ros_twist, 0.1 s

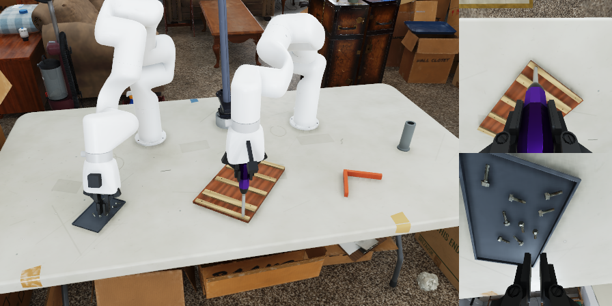R 514 -477 53, 28 -8 -96, 27 96 0, 10. L 598 -59 188, -1 0 -100, 0 -100 0, 27. Camera 1471 -266 861, -81 15 -56, 18 98 0

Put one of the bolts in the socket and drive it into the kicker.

right_twist: {linear: {x: 0.000, y: 0.000, z: 0.000}, angular: {x: 0.00, y: 0.00, z: 0.00}}
right_gripper: {position: 0.010}
left_twist: {linear: {x: 0.000, y: 0.000, z: 0.000}, angular: {x: 0.00, y: 0.00, z: 0.00}}
left_gripper: {position: 0.002}
